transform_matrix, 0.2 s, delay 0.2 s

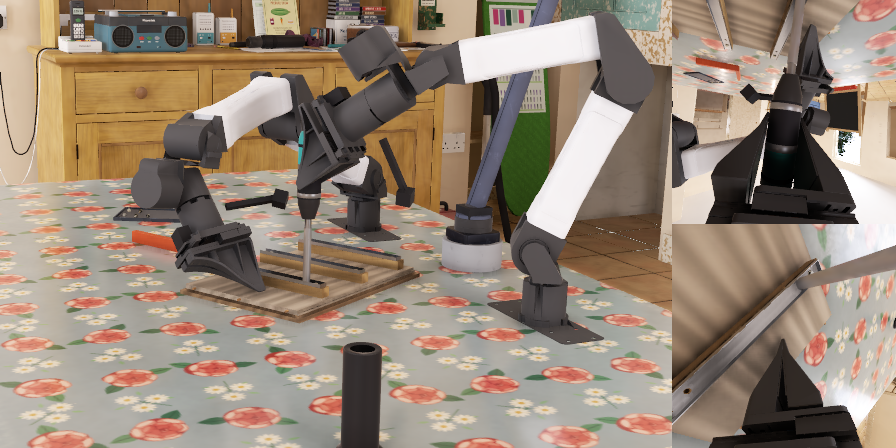R 408 81 27, -22 58 -78, -10 78 61, 0. L 339 102 180, 58 -60 -55, 76 65 9, 35. Camera 938 1542 473, -40 -89 -22, -92 40 2
right matrix: -0.970 -0.096 -0.223 0.408 -0.211 0.784 0.583 0.081 0.119 0.613 -0.781 0.027; gripper: 0.000
left matrix: -0.303 0.759 0.577 0.339 0.471 0.645 -0.601 0.102 -0.828 0.090 -0.553 0.180; gripper: 0.035

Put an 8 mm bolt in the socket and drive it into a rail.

right matrix: -0.970 -0.096 -0.222 0.408 -0.211 0.784 0.584 0.081 0.118 0.613 -0.781 0.027
left matrix: -0.303 0.759 0.576 0.339 0.471 0.645 -0.601 0.102 -0.828 0.090 -0.553 0.180; gripper: 0.024
